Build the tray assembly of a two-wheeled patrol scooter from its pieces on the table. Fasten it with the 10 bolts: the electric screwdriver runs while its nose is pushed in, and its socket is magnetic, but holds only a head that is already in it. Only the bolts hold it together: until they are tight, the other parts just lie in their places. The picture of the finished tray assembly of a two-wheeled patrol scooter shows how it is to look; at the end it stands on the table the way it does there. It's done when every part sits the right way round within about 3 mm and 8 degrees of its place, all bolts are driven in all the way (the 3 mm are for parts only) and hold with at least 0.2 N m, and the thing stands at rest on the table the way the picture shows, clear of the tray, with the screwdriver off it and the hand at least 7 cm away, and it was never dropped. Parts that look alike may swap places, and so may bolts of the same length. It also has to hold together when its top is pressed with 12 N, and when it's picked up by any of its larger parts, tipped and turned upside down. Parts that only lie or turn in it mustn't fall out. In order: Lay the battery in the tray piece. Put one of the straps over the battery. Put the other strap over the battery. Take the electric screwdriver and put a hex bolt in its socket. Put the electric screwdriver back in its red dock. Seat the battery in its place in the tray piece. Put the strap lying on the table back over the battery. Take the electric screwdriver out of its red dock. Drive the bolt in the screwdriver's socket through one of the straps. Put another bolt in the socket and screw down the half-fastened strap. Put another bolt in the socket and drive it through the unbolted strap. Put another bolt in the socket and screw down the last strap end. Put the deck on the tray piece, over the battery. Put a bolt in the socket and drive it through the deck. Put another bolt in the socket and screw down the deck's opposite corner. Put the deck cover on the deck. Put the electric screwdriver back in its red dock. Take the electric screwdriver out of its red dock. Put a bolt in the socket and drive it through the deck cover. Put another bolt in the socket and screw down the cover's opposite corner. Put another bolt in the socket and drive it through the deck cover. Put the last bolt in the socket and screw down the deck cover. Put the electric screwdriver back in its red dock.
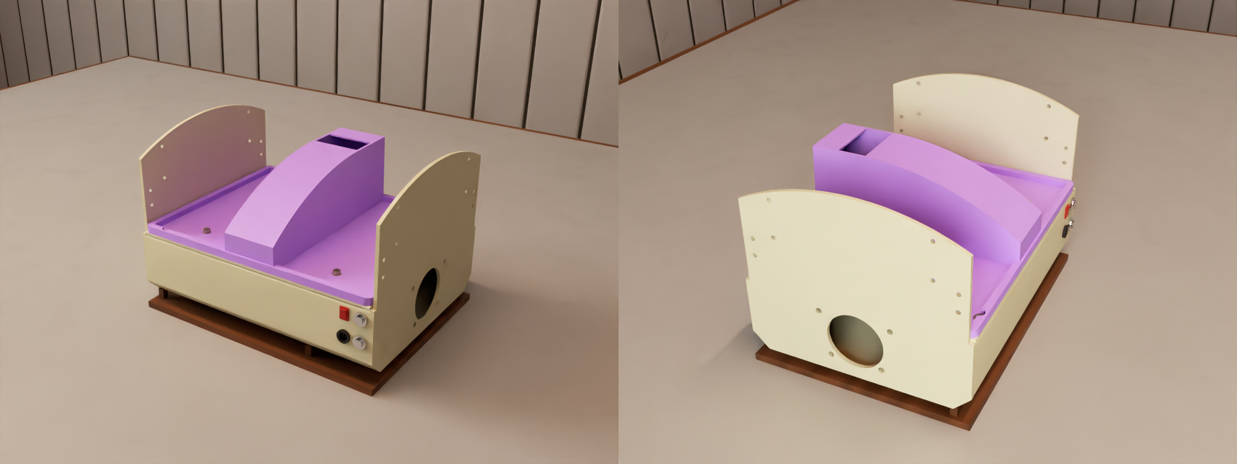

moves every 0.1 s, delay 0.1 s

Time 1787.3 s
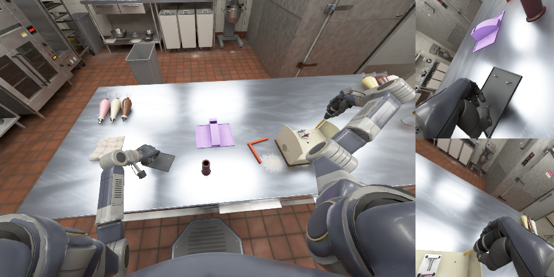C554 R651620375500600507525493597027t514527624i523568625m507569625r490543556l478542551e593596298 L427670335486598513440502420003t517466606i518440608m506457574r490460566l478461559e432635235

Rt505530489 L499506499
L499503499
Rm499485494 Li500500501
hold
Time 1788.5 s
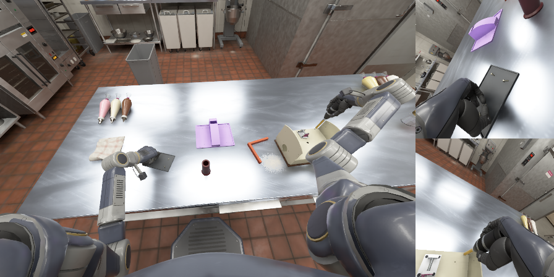C554 R651620375500600507525493597027t515527624i523568625m507569625r490543556l478542551e592596299 L427672335486598514439502421000t517462606i519444607m506457574r490460566l478461559e432635235

Lt500499500i500504500
Lt500497500i500503500
Lt500496500
Lt500501500i500500501
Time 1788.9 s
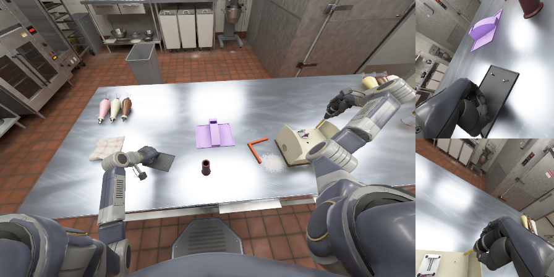C554 R651620375500600507525493597027t515527624i523568625m507569625r490543556l478542551e592596299 L427672335486598514439502421000t517460606i519447607m506457574r490460566l478461559e432635235

Lt501499498i501502499m500500499r500500499l501500499
Lt501498498i501503498m500500497r500500497l501500497
Li500503499m500500497
Lt500497499m500500497r500500497l501500497
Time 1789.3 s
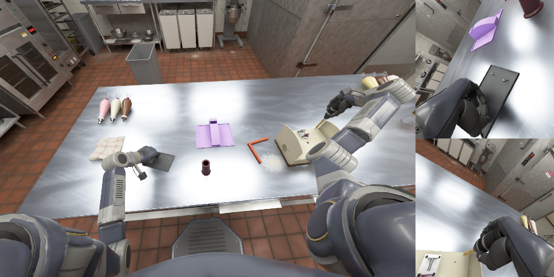C554 R651620375500600507525494597027t515527624i523568625m507569625r490543556l478542551e592596298 L427672335486598514439502421000t518461606i519447606m506457571r490460564l479461557e432635235

Lm500500497r500500497
Lm500500497r500500497l500500498
Lm500500497r500500497l500499498
L499499499m500500497
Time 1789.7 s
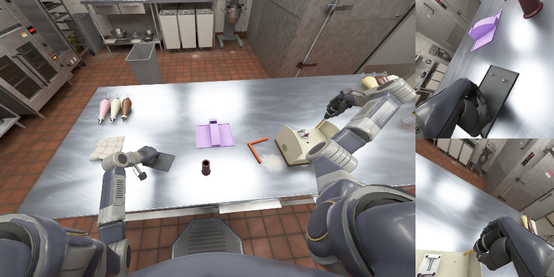C554 R651620375500600507525493597027t515527624i523568625m507569625r490543556l478542551e592596299 L427672335486598514439502421000t518461606i519447607m506457568r490460560l479460554e432635235

L499495500r500499498l500499499
L499491500m500499498l500499499
L499489499e491498501
Rt503530489 L499492499r499499499
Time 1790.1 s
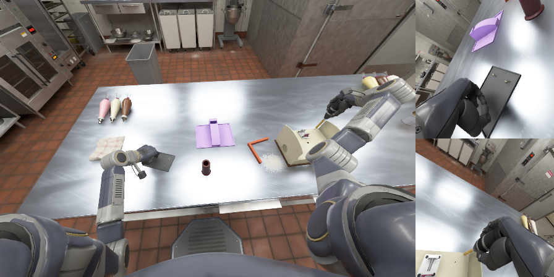C554 R651620375500600507525494597027t515527624i523568625m507569625r490543556l478542551e593596298 L427669335486598513439502421000t518461606i519447607m506456565r490459559l479459553e430634235

hold
L500499499r500499499
Li501503498r500499499
hold
hold
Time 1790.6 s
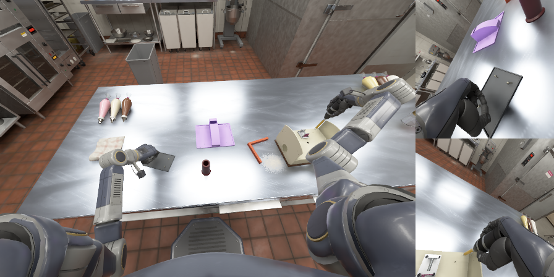C554 R651620375500600507525493597027t514527624i523568625m507569625r490543556l478542551e593596298 L427668335486598513439502421000t518461606i519447607m506456565r490458558l479459553e429634236

hold
Li500503499
hold
hold
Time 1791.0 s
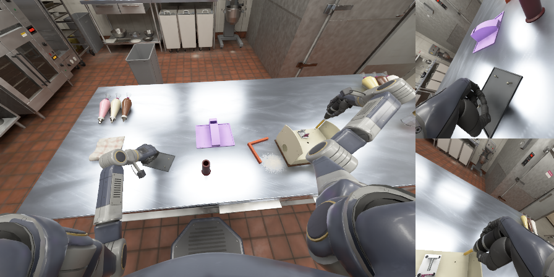C554 R651620375500600507525493597027t514527624i523568625m507569625r490543556l478542551e593596298 L427668335486598513439502421000t518461606i519447607m506456565r490458557l479459553e429634236

Ri499486496 Lt500496498
hold
Li501504498
hold
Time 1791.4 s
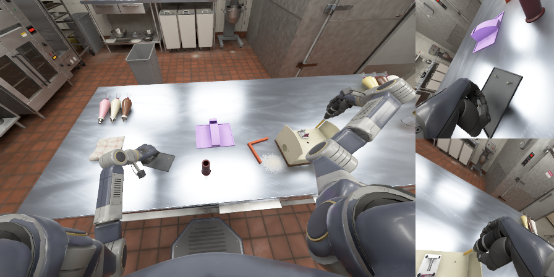C554 R651620375500600507525493597027t514527624i524568625m507569625r490543556l478542551e593596298 L427668335486598513439502421000t517460606i519447608m506456565r490458557l479459553e429634236

hold
hold
hold
hold
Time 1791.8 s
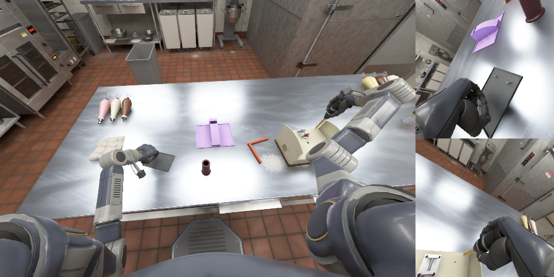C554 R651620375500600507525493597027t514527624i524568625m507569625r490543556l478542551e593596298 L427668335486598513439502421000t517460606i519448608m506456565r490458557l479459553e429634236

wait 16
Lt500497499
Li500504497
Ri497486495
L499500498500509500500t501497499
L498500497500521500500i501504497
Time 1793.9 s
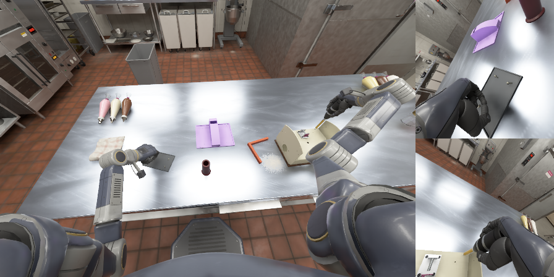C554 R651620375500600507525493597027t514527624i524568625m507569625r490543556l478542551e593596298 L427668335486598514435502424000t517460606i519448608m506456565r490458557l479459553e427634236

L498501497500533500500
L498501498500543499500
L497500498500548499500
L497499499500549499500
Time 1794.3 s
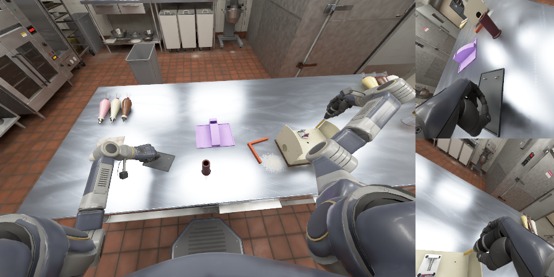C554 R651619375500600507525493597027t514527624i523568625m507569625r490543556l478542551e593596298 L427669334497598519403501476000t518460606i519448608m506456565r490458557l479459552e409625246

L498499499500548499500
L498499499500547500500t500497499
Rt504530488i498486496 L499499499500544500500e491470547
L499499500500541499500
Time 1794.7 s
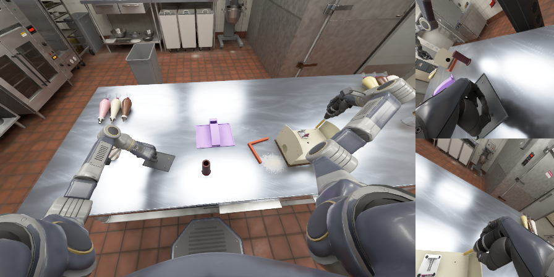C554 R651620375500600507525494597027t514527624i523568625m507569625r490543556l478542551e593596298 L427668334510598516411502546000t518460606i519448608m506456565r490458557l479459552e400612266

L498500500500537499500
L499501499500533500500
L499501499501529500500
L499501499500525500500
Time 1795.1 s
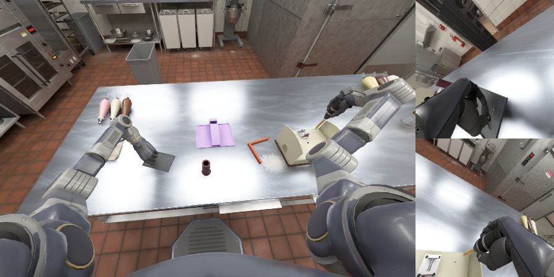C554 R651620375500600507525493597027t514527624i523568625m507569625r490543556l478542551e593597298 L427669334518598509446502584000t518460606i519448608m506456565r490458557l479459552e404604280

L500504499500517500500
L500506499500510501500
L500506499
L499505499
